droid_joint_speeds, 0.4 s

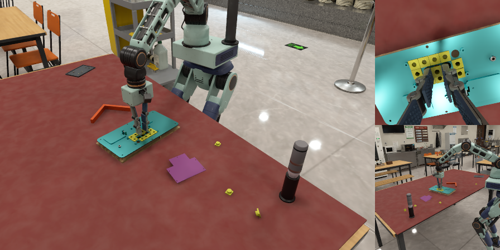R joints -30 55 -19 76 20 52 99, 601 190 55, 0 0 -100, 100 -4 0, 18. Torso joints 329. Base. Camera 1172 901 671, -63 -53 -56, -64 77 -1

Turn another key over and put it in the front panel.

[0.00, 0.03, 0.01, -0.01, 0.01, -0.03, 0.00, 0.91, 0.000, 0.000, 0.000, 0.000]
